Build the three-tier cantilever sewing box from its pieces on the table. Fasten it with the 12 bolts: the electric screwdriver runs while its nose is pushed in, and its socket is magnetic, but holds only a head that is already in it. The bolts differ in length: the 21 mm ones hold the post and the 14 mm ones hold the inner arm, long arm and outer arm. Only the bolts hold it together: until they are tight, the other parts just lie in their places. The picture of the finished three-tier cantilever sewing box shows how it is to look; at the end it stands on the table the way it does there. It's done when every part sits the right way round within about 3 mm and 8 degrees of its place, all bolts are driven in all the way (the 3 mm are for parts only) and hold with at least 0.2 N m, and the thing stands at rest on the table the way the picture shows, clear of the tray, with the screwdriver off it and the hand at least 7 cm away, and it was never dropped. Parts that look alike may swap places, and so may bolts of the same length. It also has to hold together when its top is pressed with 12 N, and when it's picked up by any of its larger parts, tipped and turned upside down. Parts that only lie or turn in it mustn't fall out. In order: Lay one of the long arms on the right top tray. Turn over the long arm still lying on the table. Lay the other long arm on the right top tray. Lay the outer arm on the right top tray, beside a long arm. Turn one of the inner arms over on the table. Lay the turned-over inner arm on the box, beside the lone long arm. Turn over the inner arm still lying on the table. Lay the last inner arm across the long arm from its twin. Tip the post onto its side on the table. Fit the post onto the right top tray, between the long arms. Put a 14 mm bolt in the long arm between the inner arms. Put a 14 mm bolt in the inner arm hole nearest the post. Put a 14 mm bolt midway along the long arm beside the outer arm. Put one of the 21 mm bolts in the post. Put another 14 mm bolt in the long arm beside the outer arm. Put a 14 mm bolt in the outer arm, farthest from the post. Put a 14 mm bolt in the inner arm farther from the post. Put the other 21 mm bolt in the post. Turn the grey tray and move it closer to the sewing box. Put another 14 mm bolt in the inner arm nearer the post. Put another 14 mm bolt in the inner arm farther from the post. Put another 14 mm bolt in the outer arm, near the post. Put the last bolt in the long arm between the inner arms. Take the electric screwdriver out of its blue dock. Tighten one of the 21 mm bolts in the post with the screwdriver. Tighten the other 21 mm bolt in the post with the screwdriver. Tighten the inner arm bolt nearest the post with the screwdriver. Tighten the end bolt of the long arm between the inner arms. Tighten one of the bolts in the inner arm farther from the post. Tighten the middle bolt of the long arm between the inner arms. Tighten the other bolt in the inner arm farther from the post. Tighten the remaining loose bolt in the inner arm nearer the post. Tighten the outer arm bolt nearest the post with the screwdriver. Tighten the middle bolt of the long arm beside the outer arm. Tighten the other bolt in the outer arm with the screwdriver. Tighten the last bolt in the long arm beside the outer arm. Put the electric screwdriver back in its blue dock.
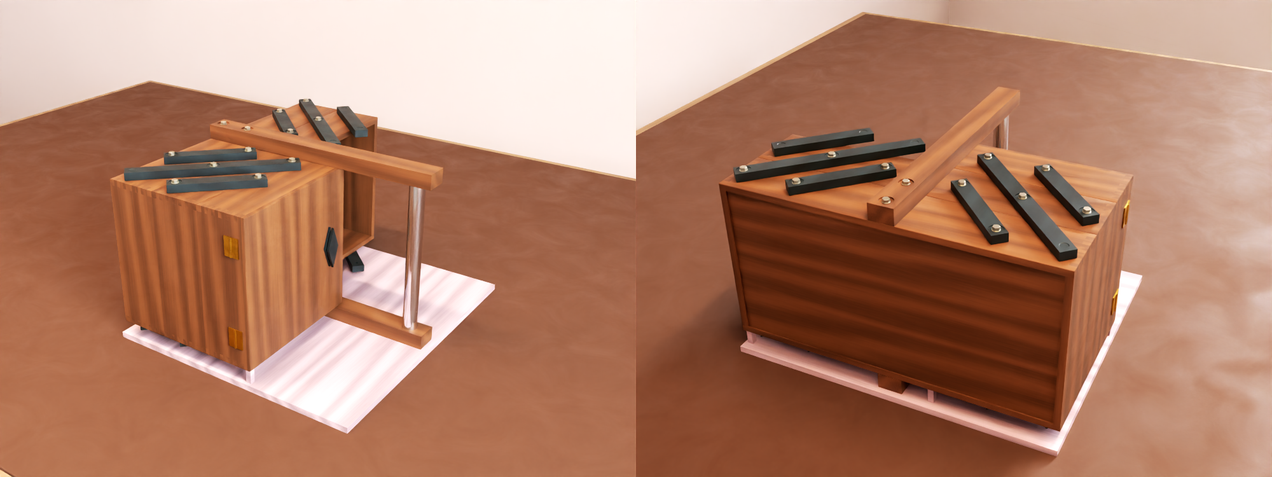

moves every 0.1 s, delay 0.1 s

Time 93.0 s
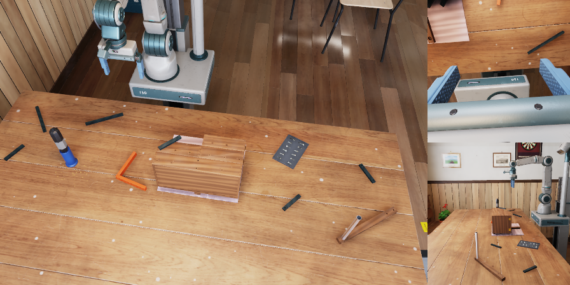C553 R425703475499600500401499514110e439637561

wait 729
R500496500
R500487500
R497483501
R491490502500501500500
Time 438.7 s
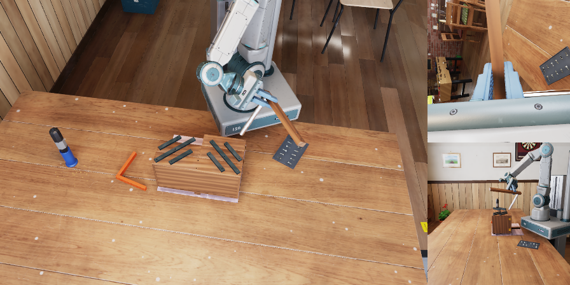C553 R547701444589545493455584471014e539625506

R449503527501507486500
R449506526500508486500
R451511526499508486500
R452516526499508487500
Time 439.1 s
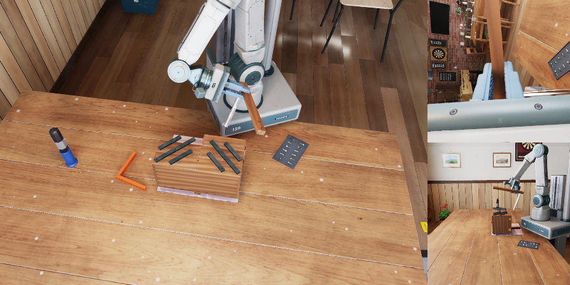C553 R527702455595528483469592476014e525625501

R454523525498508487500e431515495
R456529523498508487500
R460536521497508487500
R466542516497508487500
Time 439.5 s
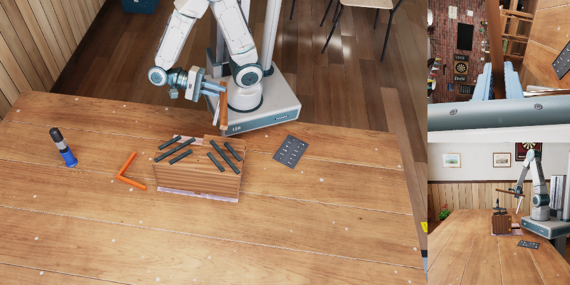C553 R508712464595509472484596477014e499631498

R474545512497507489500
R482544509498505492500
R489540506499503496500
R494535503
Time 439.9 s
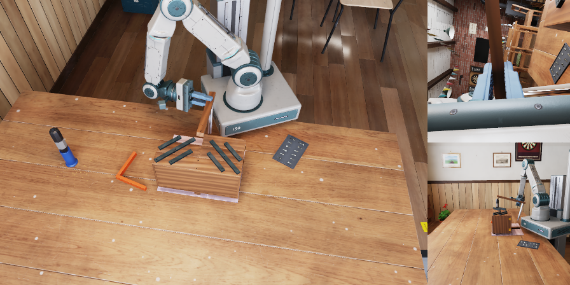C553 R498729469593494463496597474014e470647499

R497527502
R500519501
R501511500
hold
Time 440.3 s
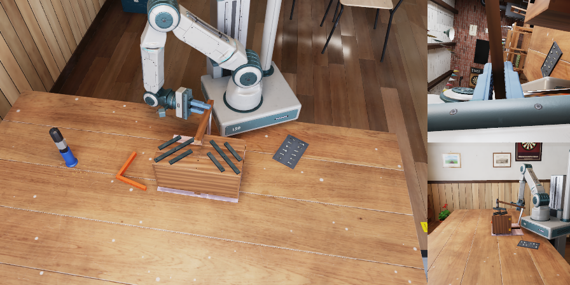C553 R497739469593494462496597474014e460657498

hold
hold
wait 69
R500501501
R499505501
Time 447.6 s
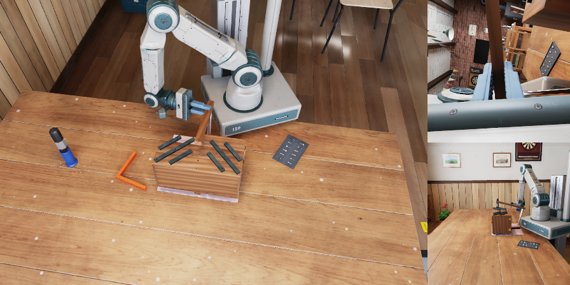C553 R497740469593494463496597475014e459658498

R499507500
R499508500
R500507500
R500506500
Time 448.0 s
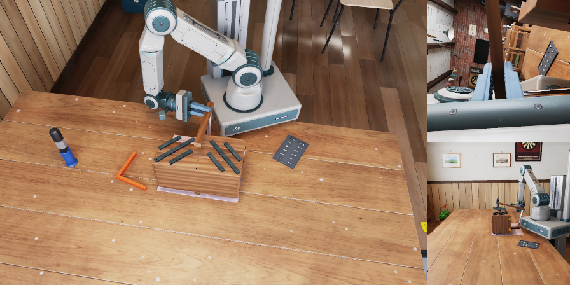C553 R497743469593494463496597475014e457660498

R500504500
hold
R500501501
R501501502
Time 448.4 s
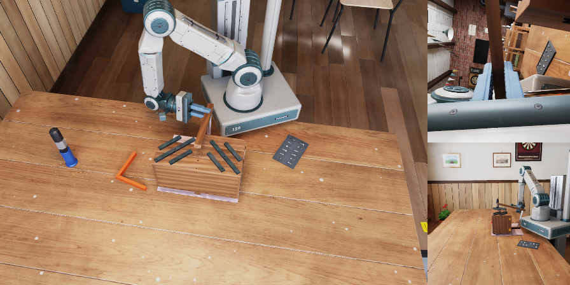C553 R497744469593494463496597475014e456661498

R501501503
R501501504
R501501505
R501501505
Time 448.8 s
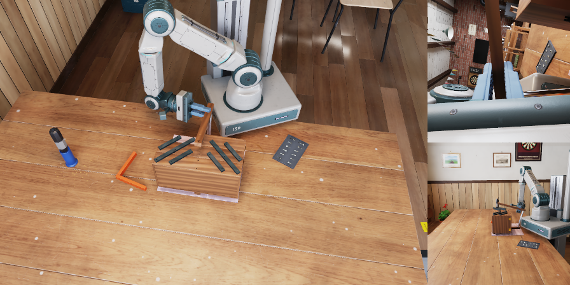C553 R497744471592494462496596473014e455662498

R501500504501500500500
hold
hold
R500501501
R500501499504500499500
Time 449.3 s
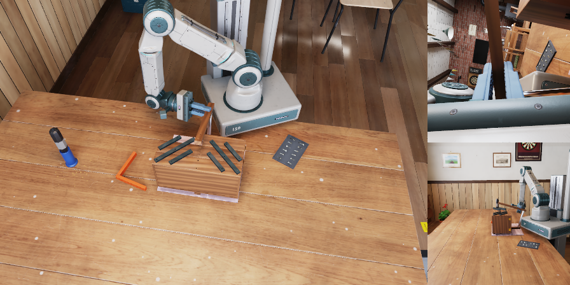C553 R497744471592493462495596472014e455662499

R499502494506500499500
R499502489509499498500
R498502486511499498500
R497503484511500498500
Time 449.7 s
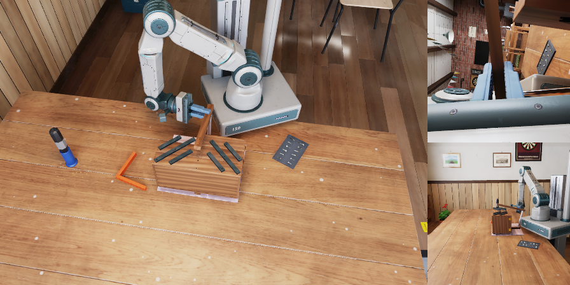C553 R497745467592495462497598481014e456661496

R497504484511500498500
R497505484510500498500
R498505486509500499500
R499504489507500499500
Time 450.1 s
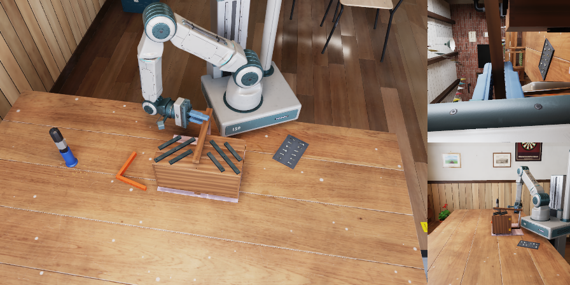C553 R496746462592498462499600494014e456662491

R499503492504500499500
R499502495502500499500
hold
hold
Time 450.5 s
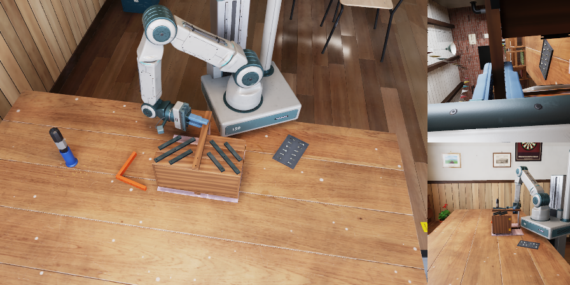C553 R495747459592499462501600500014e457662488

hold
R500500500
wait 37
R500499500
R501498500
hold
hold
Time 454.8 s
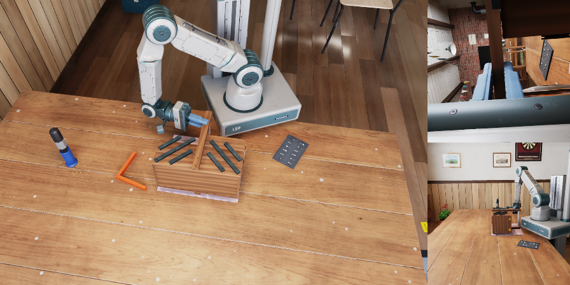C553 R495747459592500462500600500014e457662489

R500500500500500499500
hold
R500501500
hold
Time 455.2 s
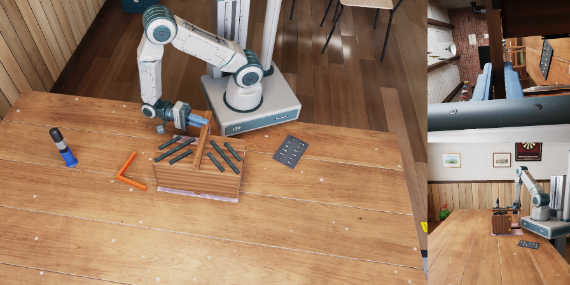C553 R495747459592499462501600500014e457662488

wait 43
R500499500
R500498500
hold
R501500500
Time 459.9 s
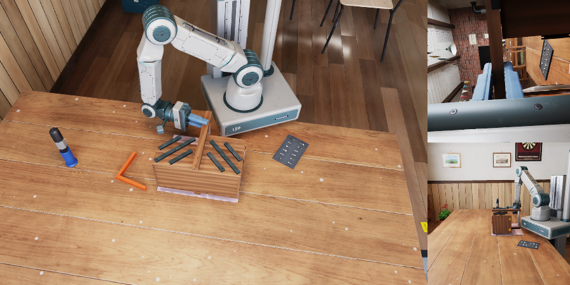C553 R495747459592499462501600500014e457662488

hold
hold
R500501500
hold
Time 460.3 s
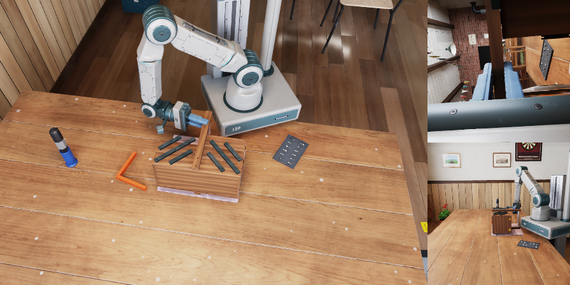C553 R495747459592499462501600500014e457662488

hold
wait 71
R500500500500500500516
hold
hold
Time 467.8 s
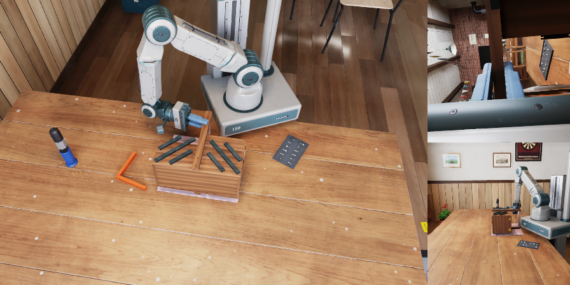C553 R495747459592499462501600500028e457662488

hold
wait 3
R492500504
R482499508
R477494510
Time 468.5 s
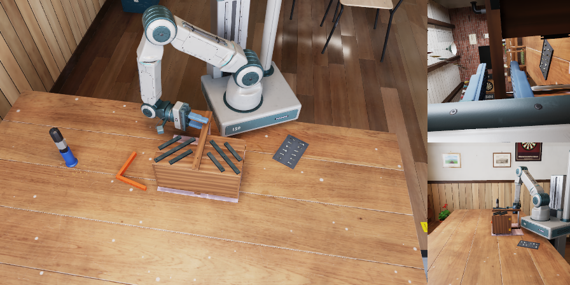C553 R494747459592499462501600500030e456662489

R479487509
R487477505
R494469501
R498463489498500502500
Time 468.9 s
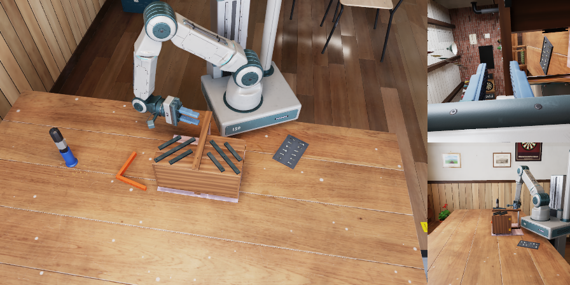C553 R486742462592499462501600500030e458660492

R497462476497500505500
R496468462495500510500
R497476453493499514500
R502482447491499516500
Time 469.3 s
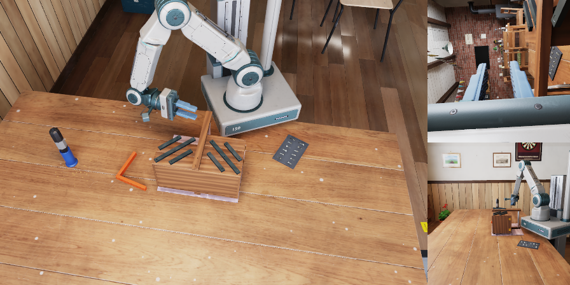C553 R485728454592505462493600496030e469648491

R506486445491498516500
R512489446492498516500
R516491447492498516500
R521493449492497517500
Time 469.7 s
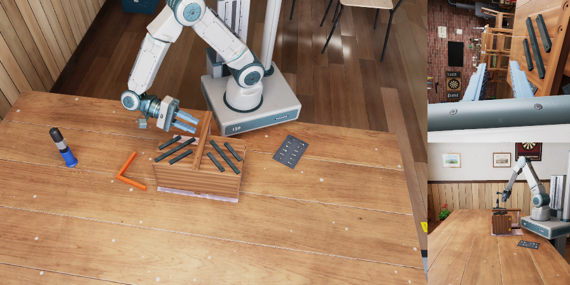C553 R487722433591521463472595484030e480642485

R526494450492496517500
R531495452492495517500
R535496455492495516500
R539498459492495516500
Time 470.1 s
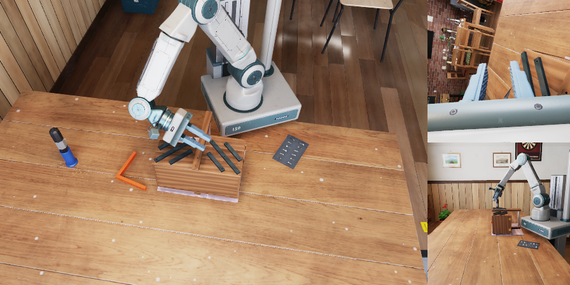C553 R498720413586537465453583471030e490638480

R542499463492494517500
R545499467493493517500
R547498470493493516500
R550498475494493516500
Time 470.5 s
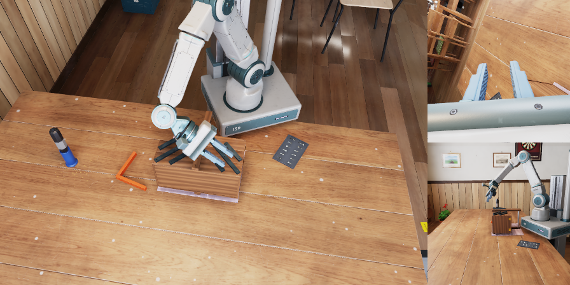C553 R515719398579552468439567458030e501634477

R551499480494492516500
R554500484494491516500
R554501487495490515500
R555500492495490515500
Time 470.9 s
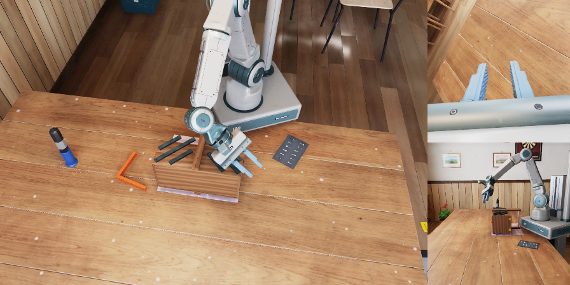C553 R538719389568567472431546443030e514631477

R556500497495490515500
R556500502496490515500
R555500505496489515500
R554500509497488514500
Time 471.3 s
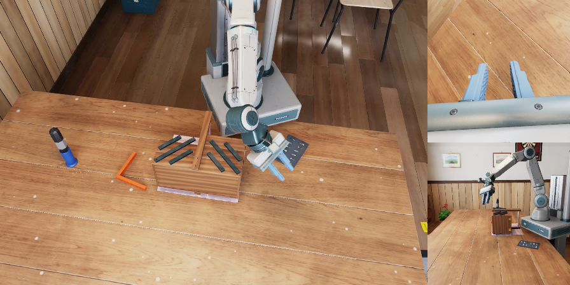C553 R558719388558578476432530433030e521630478

R553500515497488514500
R552501519498488514500
R551501522498487514500
R549502526499487513500
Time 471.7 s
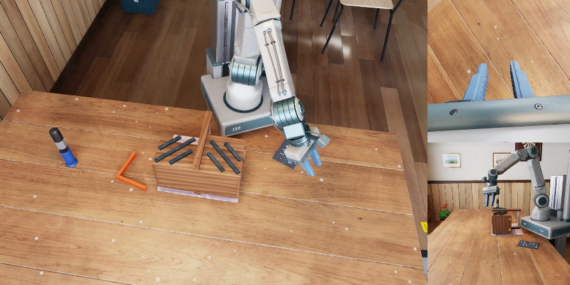C553 R579720393545587481440514421030e529629480

R546502529499487513500
R544502534500487513500
R542502537501486513500
R539503541501486513500
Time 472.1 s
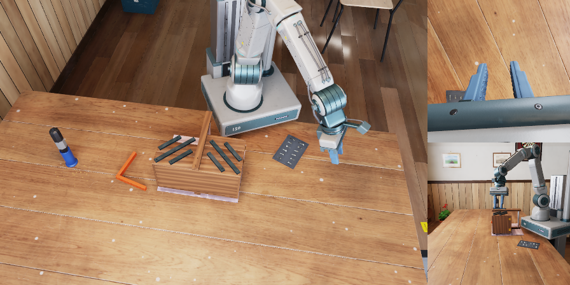C553 R598720405531594487455503411030e535629480

R536503544501486512500
R533503547502486512500
R530503549503486512500e513503495
R525504550504486512500
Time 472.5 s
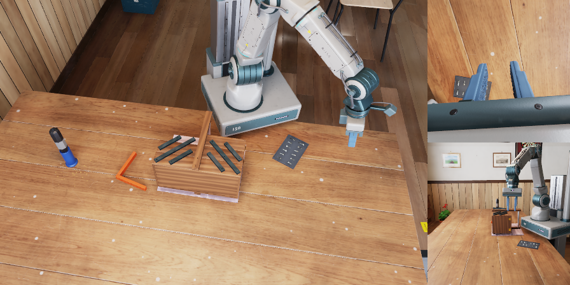C553 R612722423516598493473497404030e542629481

R521504552504486511500
R517504550503489508500
R514505546502493505500
R508505538
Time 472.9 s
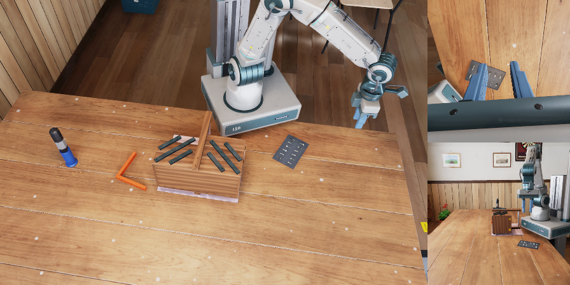C553 R622723446501600499492499400030e547630481

R505506532501499501500
R503506523
R502507515
R501504506
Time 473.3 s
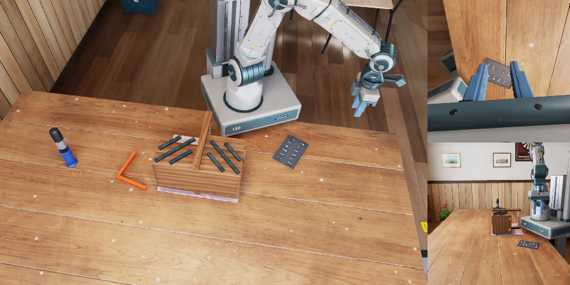C553 R624726457500600499494499400030e548629483

R500502502
hold
hold
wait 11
B497500500
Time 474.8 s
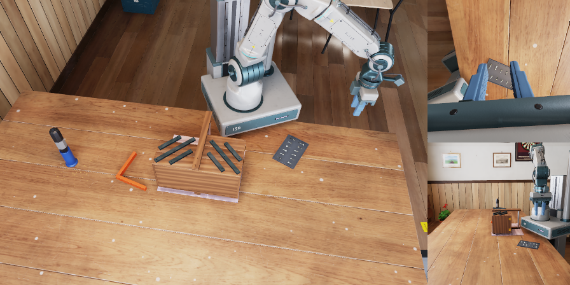C553 R624727459500600500494500400030e548629483

B489500501
B477500500
B465500497
R498499499 B454501492
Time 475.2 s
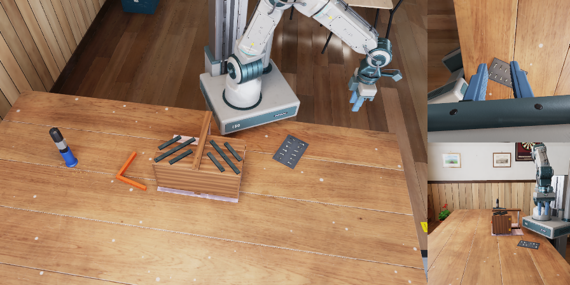C553 R623727468500600500496500400030e547629491

R496499496500501500500 B445501491
B438502493
R499500501 B433502495
R502500502 B430502496
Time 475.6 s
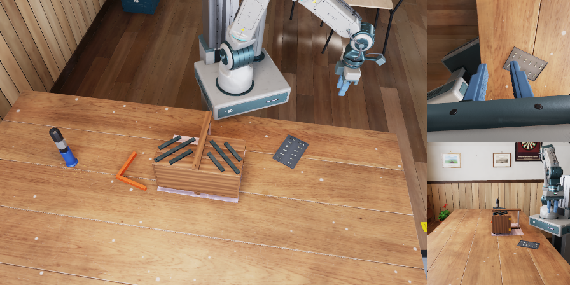C553 R615727486500600500495500400030e541629507

R503500502 B429502499
R503500503500499500500 B431502500
R502500503 B435502501
R502500502 B442502502
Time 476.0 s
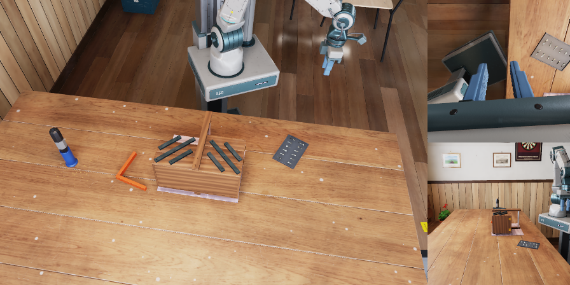C553 R606727513500600500495500400030e532630534

R501500501500499500500 B450502503
R501500501 B461502504
R501500501 B472501505
B485501505
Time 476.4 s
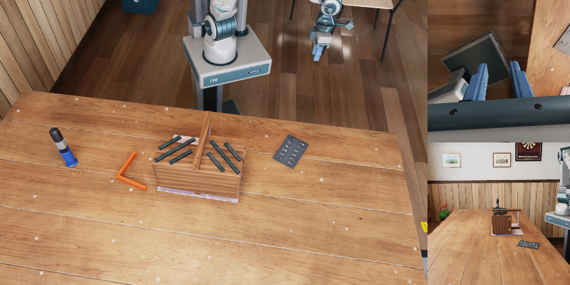C553 R601726532500600500496500400030e525630554

R500501499 B497501501
R497501494500501500500 B507501488
R492501486500504500500 B516501470
R486500478500506499500 B524500452
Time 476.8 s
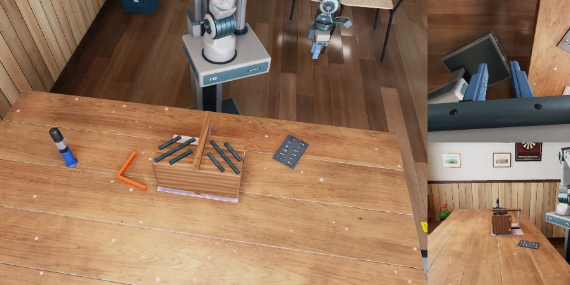C553 R600727532500600499495499400030e524630557

R483500474501507499500 B531499438
R482500475501507500500 B537499427
R484500481500507500500 B541498420
R486500486500505500500 B543497415
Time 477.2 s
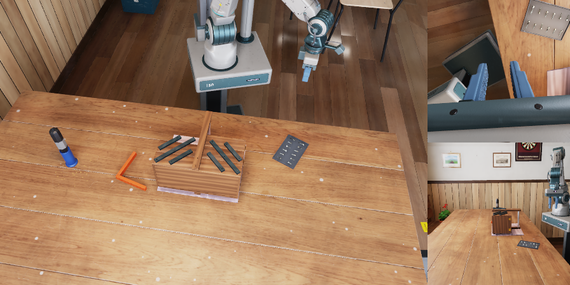C553 R584727496500600500470500405030e520629543

R488500490500504500500 B544497412
R492499495 B543497416
R499500500 B540497422
R504500503500499500500 B535497430
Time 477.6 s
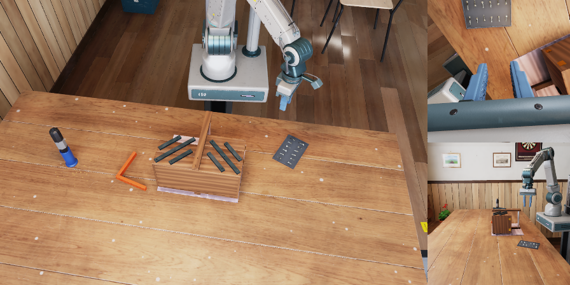C553 R560727460500600500445500416030e511629523

R509500506500497500500 B529498443
R515499509500495500500 B522499458
R522499512499493500500 B514499475
R526499513499493500500
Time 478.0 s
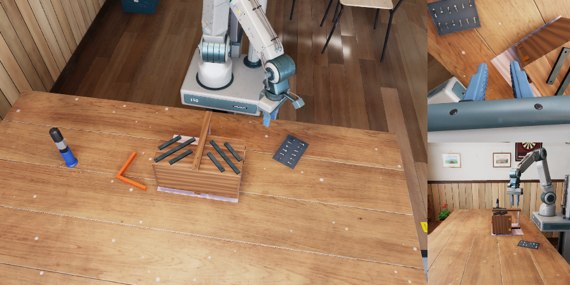C553 R548727444500600500437501422030e503629511

R526500513500493500500
R522500511500494500500
R514500507500496500500
R506500503
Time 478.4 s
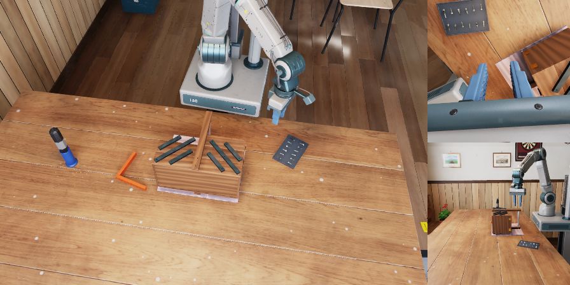C553 R556727448500600500444500417030e504629509

hold
hold
hold
R499499499
hold
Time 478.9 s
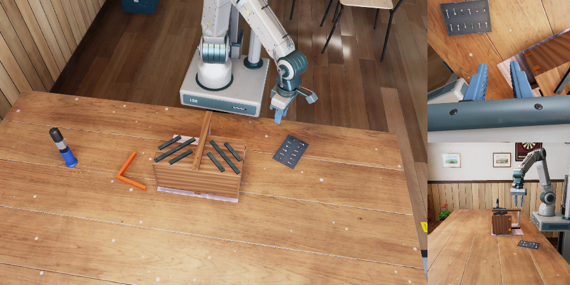C553 R557727449500600500444500417030e505629508

R500500500
hold
hold
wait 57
R500493500
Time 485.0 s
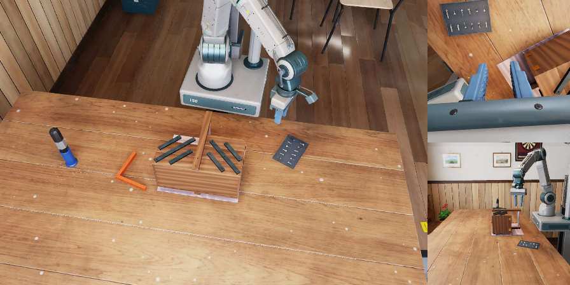C553 R557727449500600500444500417030e505629508

R500484501
R503484501501500501500
R507494501502500503500
R512513500505500507500
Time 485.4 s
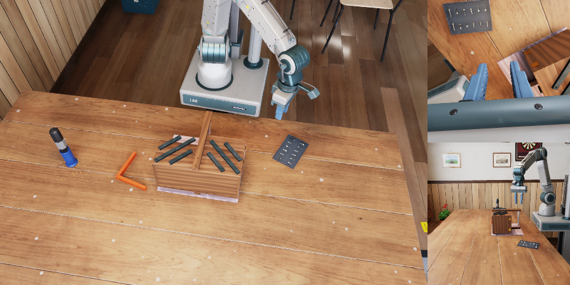C553 R558722449499600501444500417030e505629510

R515529501508500511493
R517542502510500515500
R519548502512500518496
R519550504513499519500
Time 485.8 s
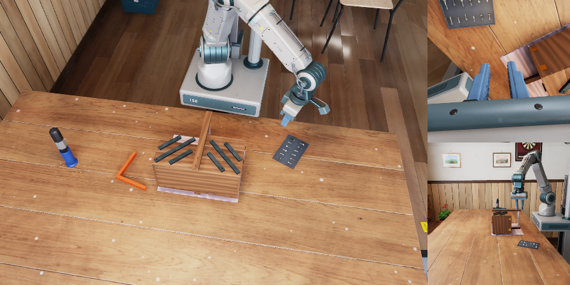C553 R564734450483598512444500417019e510635495

R517551503513499519494
R515551503512500519500
R514551503512500519500
R514551503512500518500
